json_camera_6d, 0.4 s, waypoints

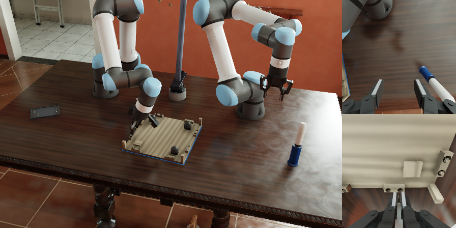R -177 74 1686, -36 70 62, -34 53 -78, 6. L 444 -80 1546, -1 83 56, 94 19 -27, 56. Camera 1075, 1 -83 -56
{"right": {"position": [-0.177, 0.074, 1.686], "rotation": [0.871, 0.488, -0.047, -0.336, 0.525, -0.782], "gripper": 0.006}, "left": {"position": [0.444, -0.080, 1.546], "rotation": [0.334, -0.530, 0.779, 0.942, 0.195, -0.272], "gripper": 0.056}}

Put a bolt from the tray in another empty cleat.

{"right": {"position": [-0.177, 0.084, 1.690], "rotation": [0.872, 0.488, -0.048, -0.336, 0.524, -0.783], "gripper": 0.000}, "left": {"position": [0.444, -0.080, 1.546], "rotation": [0.334, -0.530, 0.779, 0.942, 0.195, -0.272], "gripper": 0.056}}
